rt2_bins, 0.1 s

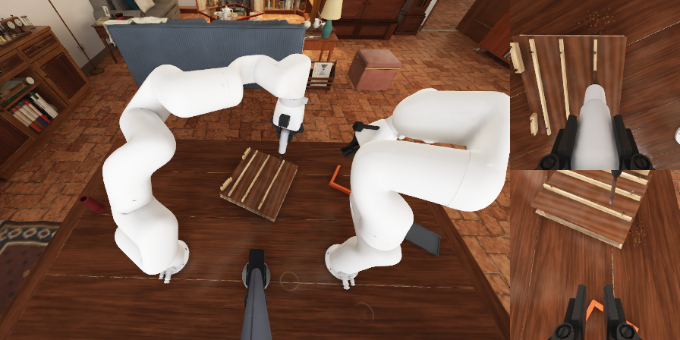R 415 -354 250, 0 64 -77, 100 0 0, 17. L 459 -101 286, -1 0 -100, -41 -91 0, 34. Camera -87 2 799, 59 2 -81, 3 -100 0

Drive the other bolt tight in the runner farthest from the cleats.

0 128 128 128 128 128 128 207 136 124 129 129 127 127 255
